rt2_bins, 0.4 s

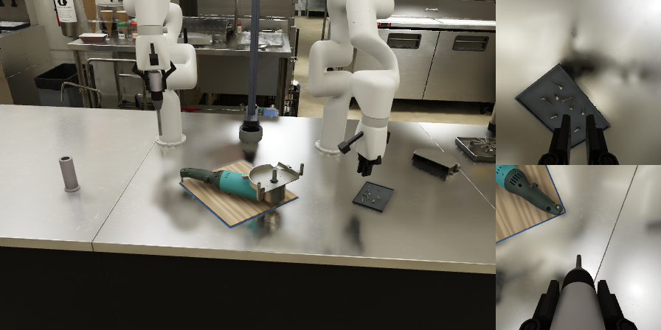R 299 -300 310, 17 6 -98, 31 -95 -1, 37. L 411 377 106, 0 0 -100, -92 -40 0, 15. Camera 1468 48 674, -88 -3 -48, -5 100 3

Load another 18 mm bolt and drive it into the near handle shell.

0 128 128 128 128 128 128 255 138 139 119 128 127 183 213
